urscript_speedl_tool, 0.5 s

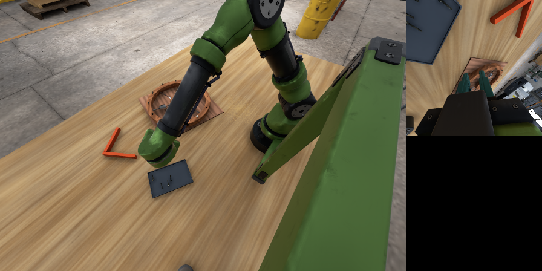R -140 432 264, -22 79 57, -88 -41 22, 24. Camera 534, 0 83 55, 100 0 0

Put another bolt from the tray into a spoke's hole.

speedl(in_tool([0.096, -0.029, -0.045, -0.07, -0.05, -0.72]), a=5)
rq_move(190)
